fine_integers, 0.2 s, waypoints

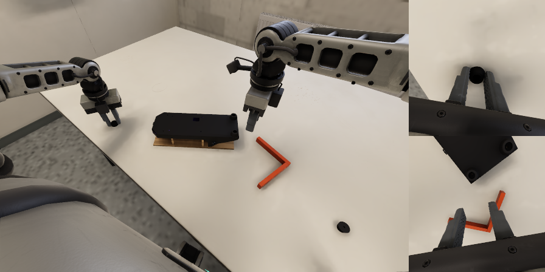R 475 71 140, 0 0 -100, 100 0 0, 36. L 371 551 15, 0 0 -100, 74 -67 0, 23. Base. Head 27 50. Camera 109 35 488, 57 29 -77, 45 -89 0
47546,7056,14027,22258,22152,-78,3640,37082,55125,1540,-28690,-12764,58,2310,0,0,0,4693,8733

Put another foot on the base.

46227,3023,13027,22258,22151,-77,4040,37534,54233,4540,-29444,-10908,60,0,-57,-2,6,4660,8727
